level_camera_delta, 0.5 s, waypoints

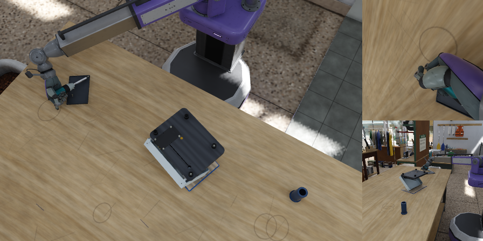R -530 1248 608, 69 20 -69, -44 88 -19, 0, tips 35 65 101, 18 32 74, 6 29 74, -8 26 68, -19 27 69. Base. Camera 1300, -2 92 39, 100 2 0

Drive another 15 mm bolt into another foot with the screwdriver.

R499504501506502505500t499501499i500499499m500500500r500501496l502500483 B500500500
